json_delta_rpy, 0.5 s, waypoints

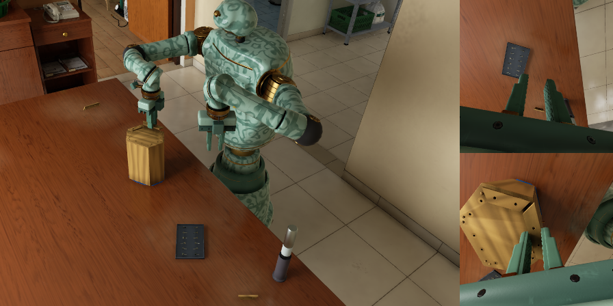R 458 -27 221, 0 1 -100, -86 -51 0, 16. L 429 332 342, 0 0 -100, -87 49 0, 24. Base. Camera 1064 1143 1133, -51 -59 -62, -80 60 9

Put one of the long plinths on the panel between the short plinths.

{"right": {"position": {"x": 1.9, "y": 1.4, "z": -10.6}, "grip": 0.08}, "left": {"position": {"x": 0.1, "y": 0.1, "z": -0.1}}, "base": {"forward": 0.0, "left": 0.2, "turn_left": 0.0}}
